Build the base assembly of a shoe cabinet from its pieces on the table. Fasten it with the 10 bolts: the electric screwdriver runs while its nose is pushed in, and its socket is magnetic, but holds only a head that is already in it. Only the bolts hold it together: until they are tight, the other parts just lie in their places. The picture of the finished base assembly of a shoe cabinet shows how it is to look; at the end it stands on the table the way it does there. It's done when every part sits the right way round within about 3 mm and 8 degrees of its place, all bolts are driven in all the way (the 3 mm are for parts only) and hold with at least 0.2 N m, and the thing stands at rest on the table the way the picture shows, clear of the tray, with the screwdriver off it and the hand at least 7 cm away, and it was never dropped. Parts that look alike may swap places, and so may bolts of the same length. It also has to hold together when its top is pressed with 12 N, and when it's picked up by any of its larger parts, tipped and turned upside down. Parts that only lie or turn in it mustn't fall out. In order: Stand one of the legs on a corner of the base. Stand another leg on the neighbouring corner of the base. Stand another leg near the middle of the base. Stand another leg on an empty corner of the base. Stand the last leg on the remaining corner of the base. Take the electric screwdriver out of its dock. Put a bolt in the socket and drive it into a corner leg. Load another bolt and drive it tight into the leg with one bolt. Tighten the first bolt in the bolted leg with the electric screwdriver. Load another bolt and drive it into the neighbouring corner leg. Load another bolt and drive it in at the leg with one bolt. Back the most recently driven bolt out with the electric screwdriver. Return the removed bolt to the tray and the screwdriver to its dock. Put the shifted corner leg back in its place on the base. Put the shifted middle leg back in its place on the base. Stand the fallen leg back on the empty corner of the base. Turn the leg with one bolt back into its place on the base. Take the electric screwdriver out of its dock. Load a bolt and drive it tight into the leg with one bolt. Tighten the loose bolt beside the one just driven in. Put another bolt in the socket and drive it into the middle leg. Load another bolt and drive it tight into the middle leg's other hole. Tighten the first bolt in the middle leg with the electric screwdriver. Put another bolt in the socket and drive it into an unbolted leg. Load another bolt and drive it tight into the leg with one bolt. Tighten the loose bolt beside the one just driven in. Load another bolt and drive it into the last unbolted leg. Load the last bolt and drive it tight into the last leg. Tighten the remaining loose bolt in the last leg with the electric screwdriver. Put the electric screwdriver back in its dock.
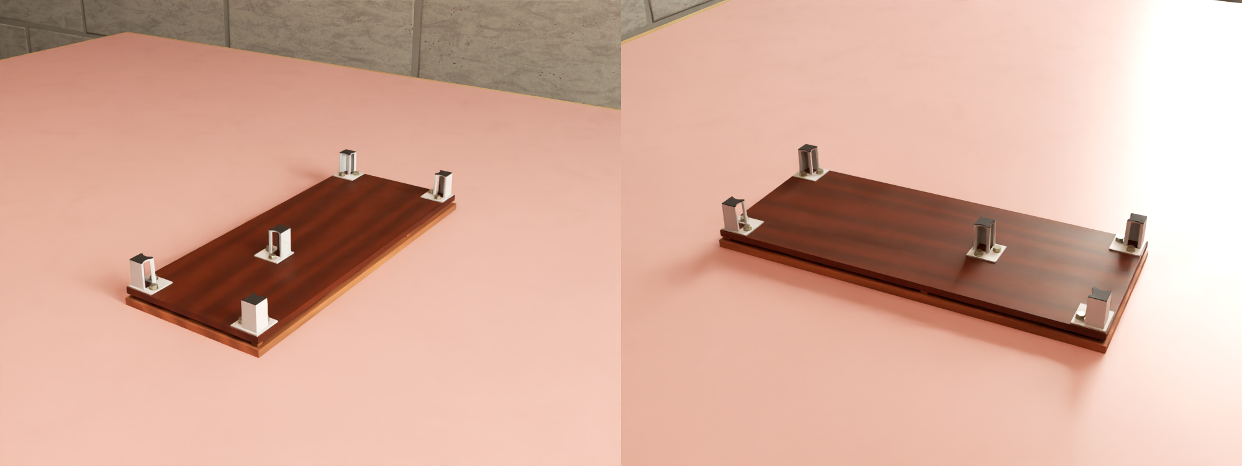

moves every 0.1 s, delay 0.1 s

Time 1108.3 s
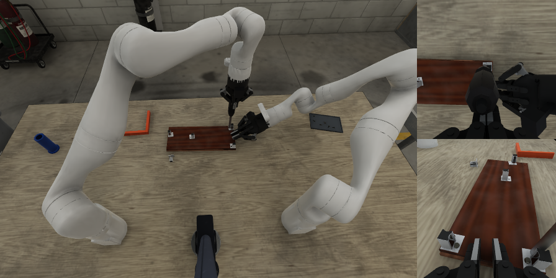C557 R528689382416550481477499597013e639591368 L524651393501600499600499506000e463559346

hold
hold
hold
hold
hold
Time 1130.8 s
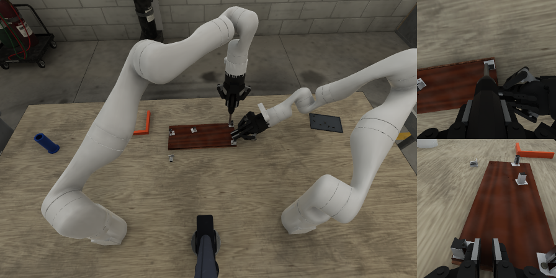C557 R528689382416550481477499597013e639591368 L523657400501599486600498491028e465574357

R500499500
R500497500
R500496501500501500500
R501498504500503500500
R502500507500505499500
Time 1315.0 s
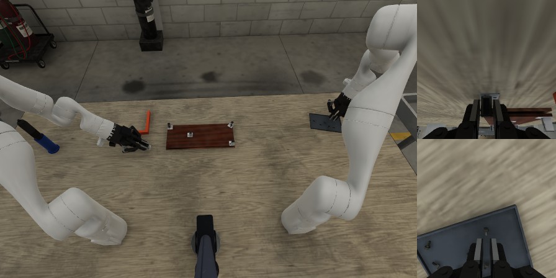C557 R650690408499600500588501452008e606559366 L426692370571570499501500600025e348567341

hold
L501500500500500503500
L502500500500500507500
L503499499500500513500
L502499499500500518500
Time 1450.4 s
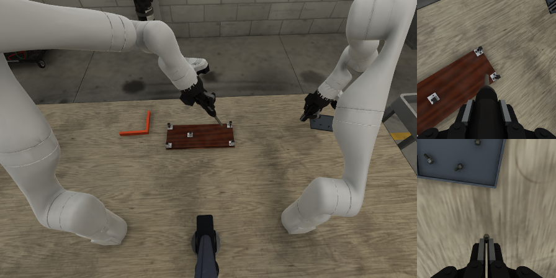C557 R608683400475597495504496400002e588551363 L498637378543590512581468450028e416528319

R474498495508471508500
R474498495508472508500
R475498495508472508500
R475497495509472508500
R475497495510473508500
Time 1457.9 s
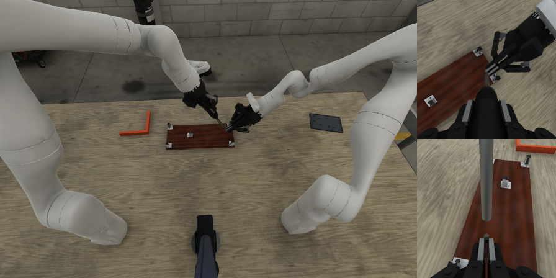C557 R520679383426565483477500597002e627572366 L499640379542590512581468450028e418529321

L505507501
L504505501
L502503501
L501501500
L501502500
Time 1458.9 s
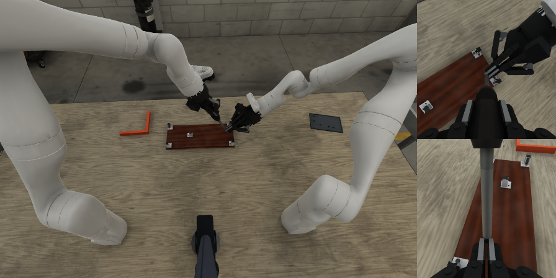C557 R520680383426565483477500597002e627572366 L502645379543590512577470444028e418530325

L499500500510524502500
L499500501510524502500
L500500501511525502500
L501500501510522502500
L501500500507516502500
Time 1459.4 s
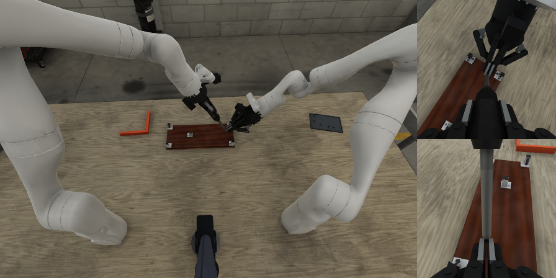C557 R520679383426565483477500597002e627572366 L501645379544589510549486414028e414532329

L501500500502504500500
L500500500496489499500
L500499500491479498500
L500499500489476498500
R500499500 L500500500489475497500
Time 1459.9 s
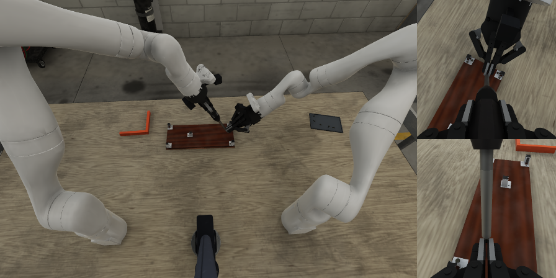C557 R520679383426565483477500597002e627572366 L502645379544589510554483418028e416532328

L501500500490475497500
L500499500490475498500
L500498500490476498500
L499499500490476497500
L500499500490476497500
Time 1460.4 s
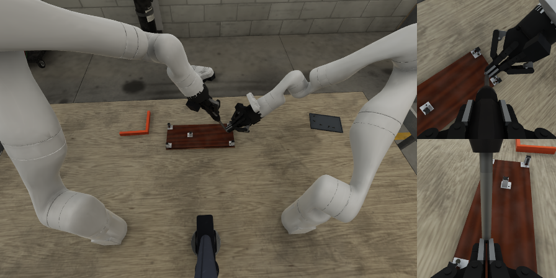C557 R520679383426565483477500597002e627572366 L502645379543590511581468451028e420530325

L500499500490475498500
L500499500490475498500
L500499500492481498500
L500500501496491499500
L500500500
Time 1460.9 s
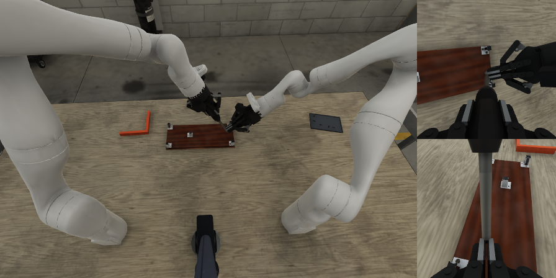C557 R520679383426565483477500597002e627572366 L502645379541590513591459496028e424529321

hold
hold
hold
hold
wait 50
R500500500500499500514
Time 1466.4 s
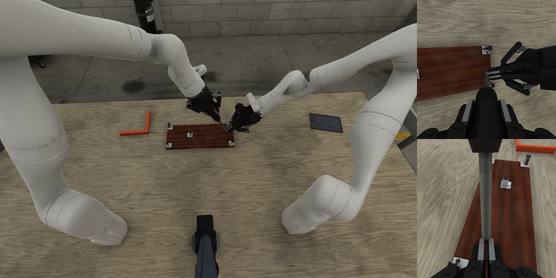C557 R520679383426565483477500597002e627572366 L502645379541590513591459497028e424529321

R500500500500499500507
R500500500500500500500
hold
hold
R502500500 L500498500
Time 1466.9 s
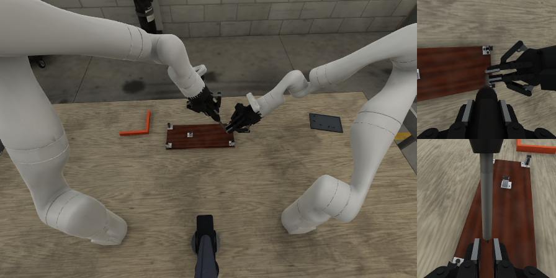C557 R520679383426565483477500597013e626572366 L502645379541590513591459497028e424529321

R504499500 L499496500
R504498501 L494493501499500501500
R501497501 L489492502499499503500
R492497500 L480492504498499507500
R481498499500500501500 L472493505497499511500
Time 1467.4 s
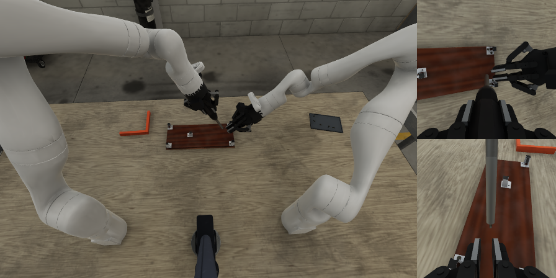C557 R521679384426565483477500597013e627572366 L498643380538592512592462499028e424529320

R467501495 L463496507496497515500
R458505493499500502500 L458501509495496519500
R457509493 L460505509495497519500
R465513496 L466508507495498516500
R476515497500501501500 L476511504497498511500
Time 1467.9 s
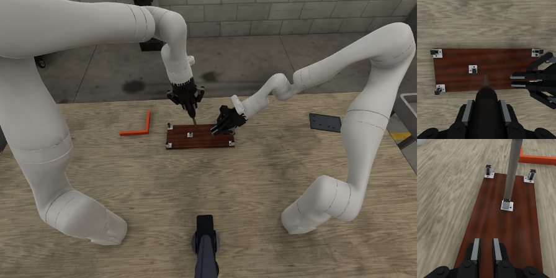C557 R503681381424563482476500597013e618577374 L479643384510599506599490505028e428530321

R487518497 L486513502499499507500
R495518499 L494511500499500504500
R498515500e498512507 L498507500
R500510501 L499504501
R500505499
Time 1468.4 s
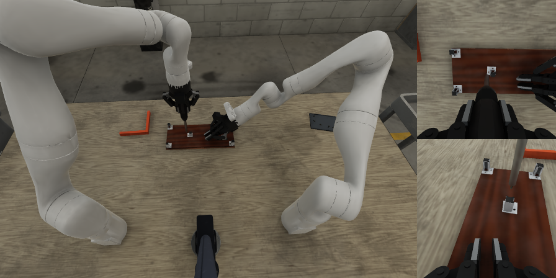C557 R497689381424562482477500597013e614586380 L474648385501600503600499507028e432532326

R500503500
hold
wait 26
L500500500
L500502500
L501505500
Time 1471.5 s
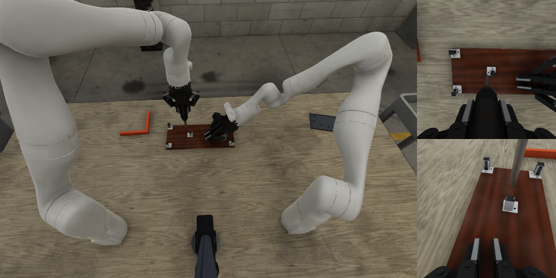C557 R497690381424562482477500597013e614587381 L474649385501600503600499507028e432533326

L501507500
L502507501
L501508501
L501507500
L501506499
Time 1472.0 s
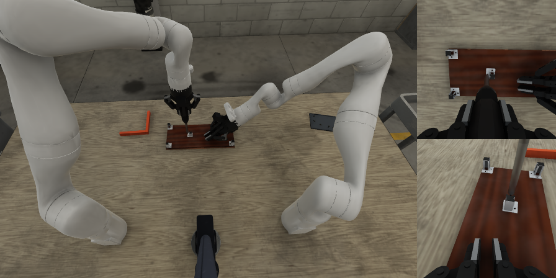C557 R497690381424562482477500597013e614587381 L474653385501600503600499507028e433534328

hold
L501502499
L501501500
L500502500
L500502500
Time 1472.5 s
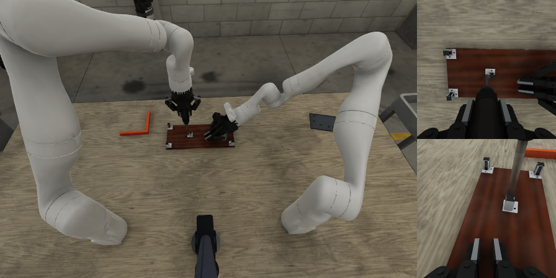C557 R497690381424562482477500597013e614587381 L475654385501600503600499507028e434534328

hold
L501500500
L502500499
hold
L502500500
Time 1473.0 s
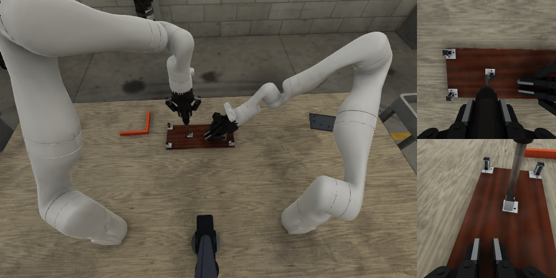C557 R497690381424562482477500597013e614587381 L475655385500600503600499507028e434534329

L500500501
hold
L498500500
hold
hold
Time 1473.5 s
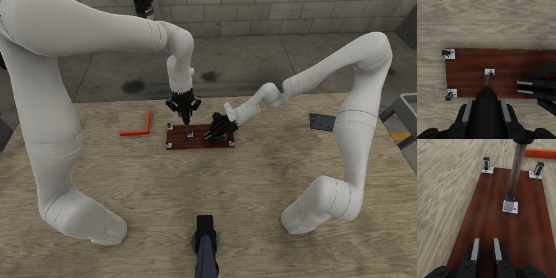C557 R497690381424562482477500597013e614587381 L475655385501600503600499507028e434534329

hold
L500501500
L500502500
hold
L500503500
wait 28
L500500500
L500499501
hold
hold
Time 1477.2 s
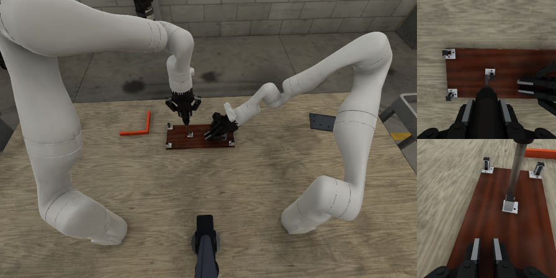C557 R497690381424562482477500597013e614587381 L475655385501600503600499507028e434534329

L501500500
hold
L502499500
hold
L501499499
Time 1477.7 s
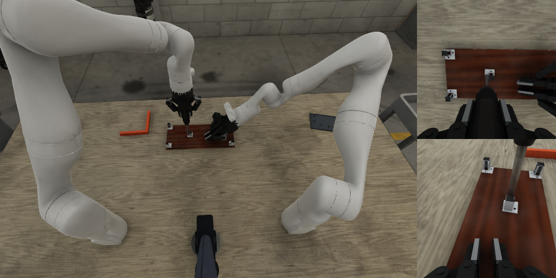C557 R497690381424562482477500597013e614587381 L475655385501600503600499507028e435535329

hold
hold
L499499501
hold
L500500500
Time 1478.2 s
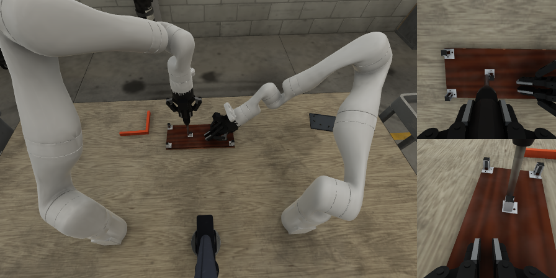C557 R497690381424562482477500597013e614587381 L475655385501600503600499506028e435534329

L500500499
L499500499
L499500500
L499500500
hold
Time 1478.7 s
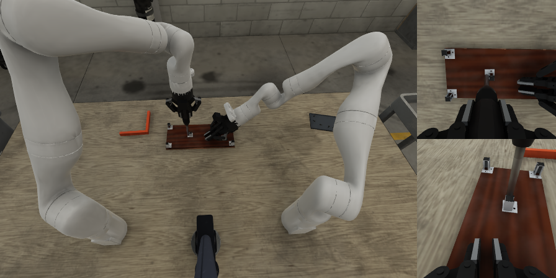C557 R497690381424562482477500597013e614587381 L475656385501600503600499507028e434534329

hold
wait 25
L499500500
L499502499
L499504499
L499505498
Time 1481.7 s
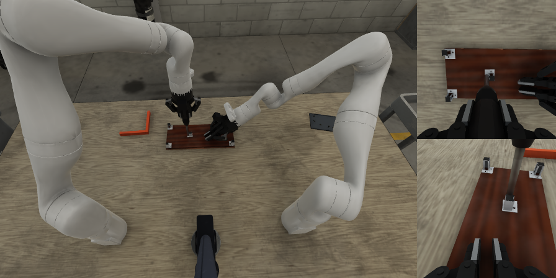C557 R497690381424562482477500597013e614587381 L475656385501600504600499507028e434534329

L499506499
hold
L498505500
hold
hold
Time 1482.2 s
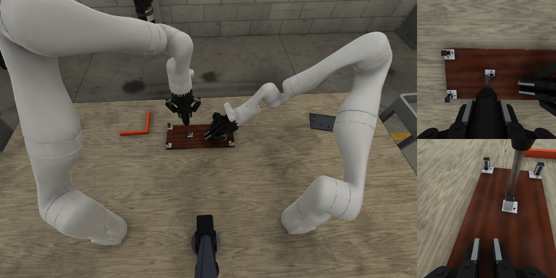C557 R497690381424562482477500597013e614587381 L475656385501600504600498506028e434534329

L499505498
hold
L500505499
hold
hold
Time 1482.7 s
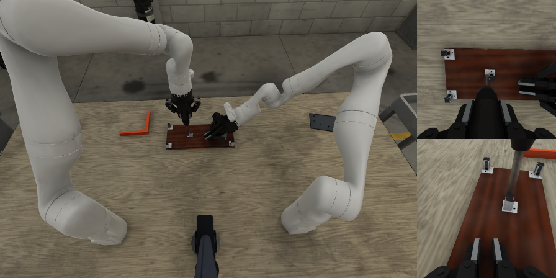C557 R497690381424562482477500597013e614587381 L475657385501600504600499507028e434534329

L499504500
hold
hold
L499504499
L499503499
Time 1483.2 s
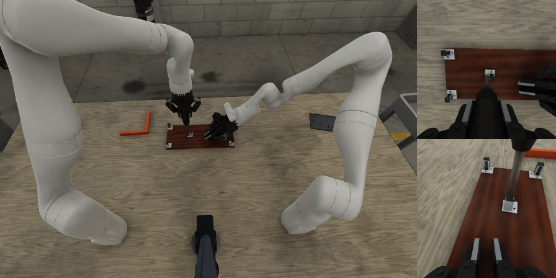C557 R497690381424562482477500597013e614587381 L475657385501600503600499507028e434535329

L499500500
L500498500
hold
hold
hold
